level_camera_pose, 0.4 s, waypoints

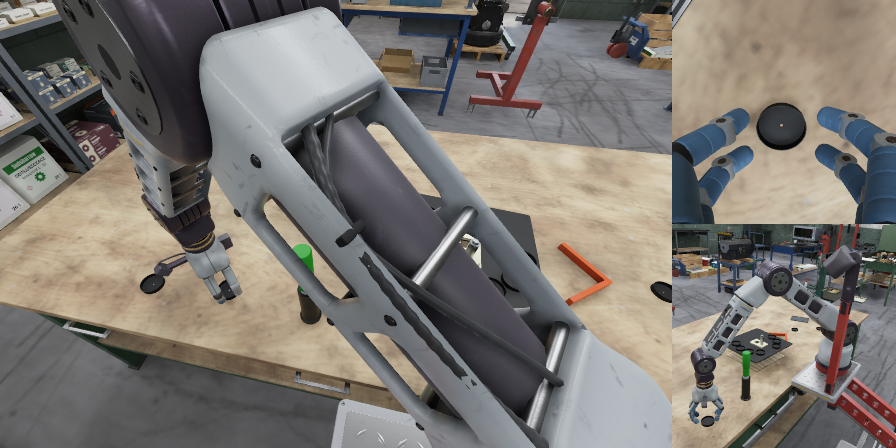R -260 577 339, 0 100 0, -59 0 81, 56, tips 19 -36 146, 18 36 146, -18 36 146, -18 -37 146. Base. Head 12 48. Camera 614, 0 74 67, 100 0 0
R435644335500600500441500581056t500500500i500500500m500500500r500500500 B500500500 E500500

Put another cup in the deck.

R436650335500600500441500581057
